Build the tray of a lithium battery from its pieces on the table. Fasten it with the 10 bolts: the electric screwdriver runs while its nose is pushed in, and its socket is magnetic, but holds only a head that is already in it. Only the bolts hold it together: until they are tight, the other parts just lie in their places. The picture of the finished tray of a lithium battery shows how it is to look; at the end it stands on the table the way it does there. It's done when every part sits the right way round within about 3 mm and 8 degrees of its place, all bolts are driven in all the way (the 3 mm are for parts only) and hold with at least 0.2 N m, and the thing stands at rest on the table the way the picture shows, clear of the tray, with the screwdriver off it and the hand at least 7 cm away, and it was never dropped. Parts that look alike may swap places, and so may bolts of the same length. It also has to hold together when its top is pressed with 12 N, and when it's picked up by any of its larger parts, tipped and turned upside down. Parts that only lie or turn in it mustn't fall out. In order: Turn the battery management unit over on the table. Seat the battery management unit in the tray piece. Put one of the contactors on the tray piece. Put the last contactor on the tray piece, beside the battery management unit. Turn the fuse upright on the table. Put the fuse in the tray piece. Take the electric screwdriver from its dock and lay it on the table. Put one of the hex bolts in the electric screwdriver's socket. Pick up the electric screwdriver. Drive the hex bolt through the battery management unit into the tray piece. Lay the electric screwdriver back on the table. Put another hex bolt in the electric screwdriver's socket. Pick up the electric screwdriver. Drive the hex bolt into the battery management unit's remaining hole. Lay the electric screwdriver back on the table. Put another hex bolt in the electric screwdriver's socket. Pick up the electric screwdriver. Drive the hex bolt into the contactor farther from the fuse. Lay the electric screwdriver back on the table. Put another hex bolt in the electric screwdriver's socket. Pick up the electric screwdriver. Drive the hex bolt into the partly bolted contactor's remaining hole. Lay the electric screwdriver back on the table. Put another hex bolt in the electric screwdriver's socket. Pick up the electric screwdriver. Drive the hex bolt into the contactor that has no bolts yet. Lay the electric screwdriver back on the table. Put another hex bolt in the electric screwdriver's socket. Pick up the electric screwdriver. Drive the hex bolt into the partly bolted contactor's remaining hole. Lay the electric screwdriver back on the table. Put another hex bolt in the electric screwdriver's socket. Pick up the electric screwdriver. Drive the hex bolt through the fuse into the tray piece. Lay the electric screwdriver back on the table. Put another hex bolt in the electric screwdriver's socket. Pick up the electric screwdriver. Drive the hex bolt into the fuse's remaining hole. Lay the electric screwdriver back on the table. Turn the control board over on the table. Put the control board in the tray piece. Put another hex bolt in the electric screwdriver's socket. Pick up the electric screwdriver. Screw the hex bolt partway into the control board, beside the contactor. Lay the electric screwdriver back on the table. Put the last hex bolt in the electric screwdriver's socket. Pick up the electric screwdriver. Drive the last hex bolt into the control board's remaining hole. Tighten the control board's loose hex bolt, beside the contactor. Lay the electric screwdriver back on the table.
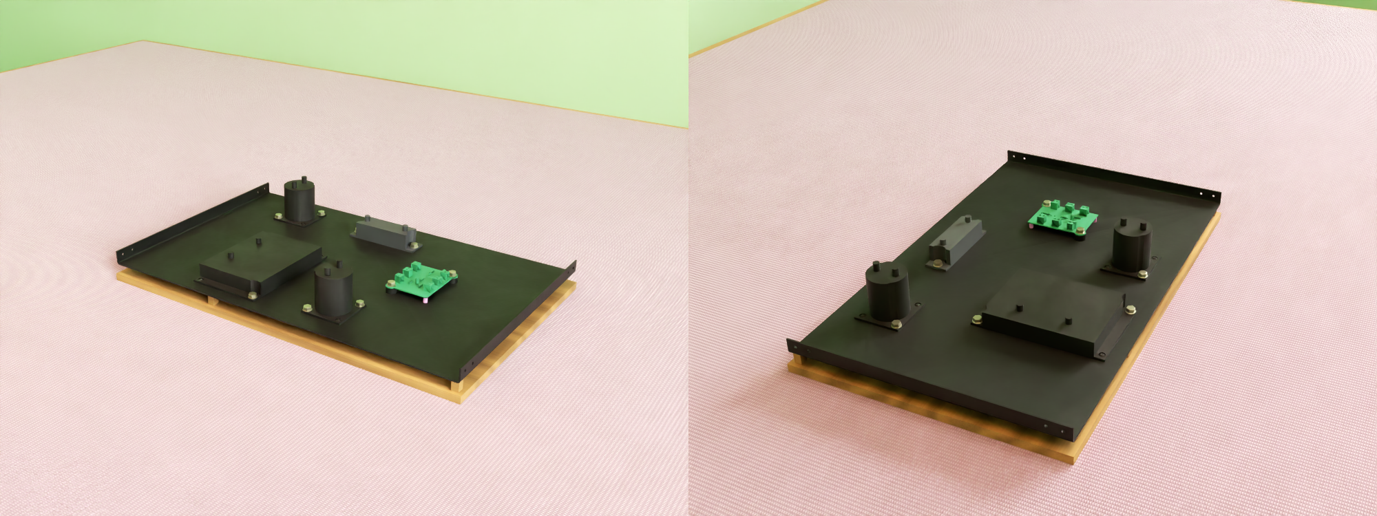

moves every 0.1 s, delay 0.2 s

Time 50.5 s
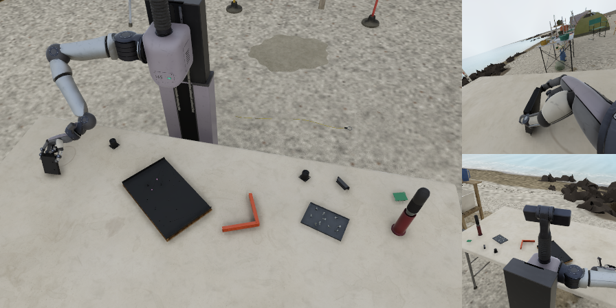C549 R323765474479544413403501524037t513505605i513571605m505538553r491536547e326706561

hold
hold
hold
R502500501501500500500
R503500505506500499500
